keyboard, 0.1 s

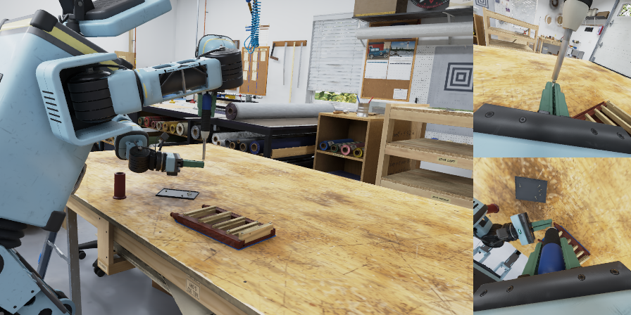R -96 116 1358, 0 100 0, 98 0 22, 32. L -107 295 1357, 97 7 22, 22 -2 -98, 2. Base. Camera 447, 1 19 98, 100 -6 0

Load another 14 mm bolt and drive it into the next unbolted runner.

R> s1 x32
